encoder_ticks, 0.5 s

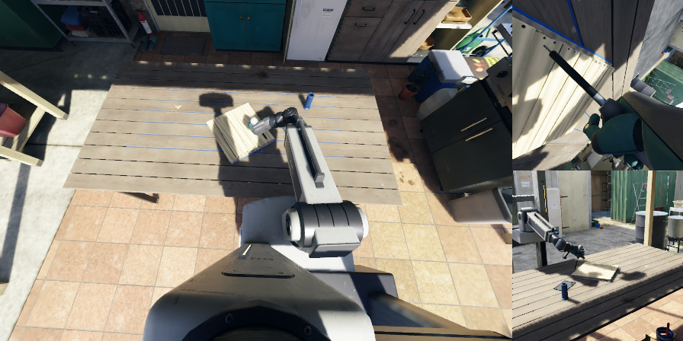R joints -4 70 11 65 -72 155, 566 222 145, 67 68 -28, -72 53 -44, 0, tips 35 65 101, 18 32 74, 5 29 74, -8 26 68, -19 27 69. Torso joints 690. Base. Camera 10 173 884, 36 1 -93, 3 -100 0
2002,2846,11,2785,1234,3810,0,35,65,101,18,32,74,5,29,74,-8,26,68,-19,27,69,690,0,0,2048

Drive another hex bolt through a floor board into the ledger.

1993,2829,4,2805,1264,3861,0,34,67,101,20,32,74,5,29,74,-9,27,55,-18,27,48,690,0,0,2048
